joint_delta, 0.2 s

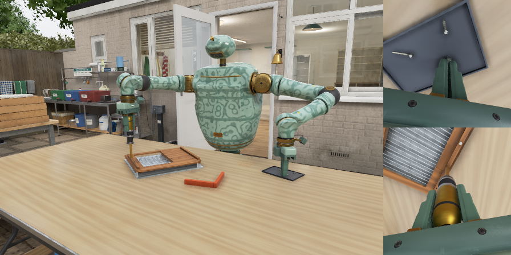R joints 104 28 -92 65 -123 111 82, 625 -207 950, 1 0 -100, 98 17 1, 30. L joints 15 81 -28 115 97 -86 3, 368 436 775, 0 0 -100, 79 61 0, 2. Torso joints 259. Base. Camera 1456 730 1182, -80 -56 -19, -57 82 -2

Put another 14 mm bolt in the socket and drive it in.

R500503500504501500501487 L506509504508514492506498 B500500500
